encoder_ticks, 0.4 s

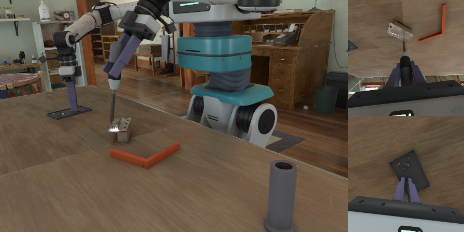R joints 85 48 -104 87 -93 72 64, 505 -297 25, 0 0 -100, -42 -91 0, 11. L joints 85 39 -83 125 52 -87 87, 506 101 209, 62 -9 -78, 1 99 -11, 34. Torso joints 335. Base. Camera 829 835 323, -55 -78 -30, -81 59 -5
3015,2599,867,3032,993,2871,2773,11,3019,2488,1107,3466,2636,1060,3034,34,335,0,0,2048

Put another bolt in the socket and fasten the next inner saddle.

3005,2597,865,3026,989,2861,2760,21,3013,2486,1101,3467,2627,1060,3036,0,336,0,0,2048
